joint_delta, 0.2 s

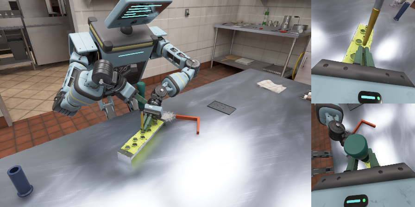R joints 85 34 -24 97 92 -98 -37, 550 -174 225, 7 70 -71, 99 -10 0, 29. L joints 104 12 -98 93 23 -29 -123, 542 -166 65, 44 -77 -46, -87 -50 0, 7. Torso joints 352. Base. Camera 1145 -542 601, -70 52 -49, 60 80 0

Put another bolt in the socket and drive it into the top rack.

R504506505508498502522471 L501500499499501499500501
